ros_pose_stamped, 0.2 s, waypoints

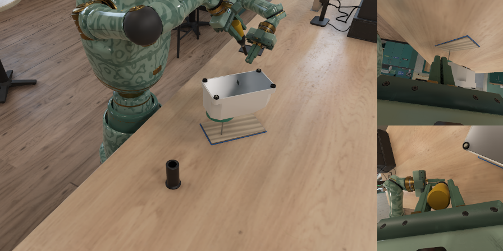R 480 45 305, 43 50 -75, 1 -84 -55, 32. L 492 157 146, -12 -76 -64, 99 -15 0, 3. Base. Camera 834 -935 786, -37 65 -66, 87 50 1
right_pose: {position: {x: 0.4804, y: 0.0448, z: 0.3051}, orientation: {x: -0.934, y: 0.058, z: -0.214, w: 0.280}}
right_gripper: {position: 0.0318}
left_pose: {position: {x: 0.4924, y: 0.1567, z: 0.1464}, orientation: {x: 0.687, y: 0.589, z: -0.323, w: 0.277}}
left_gripper: {position: 0.0025}
base: {forward: 0.0000, left: 0.0000, turn_left: 0.000}

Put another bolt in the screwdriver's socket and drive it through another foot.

right_pose: {position: {x: 0.4805, y: 0.0458, z: 0.3035}, orientation: {x: -0.934, y: 0.058, z: -0.215, w: 0.281}}
right_gripper: {position: 0.0218}
left_pose: {position: {x: 0.4922, y: 0.1567, z: 0.1465}, orientation: {x: 0.687, y: 0.588, z: -0.323, w: 0.277}}
left_gripper: {position: 0.0002}
base: {forward: 0.0000, left: -0.0002, turn_left: 0.000}
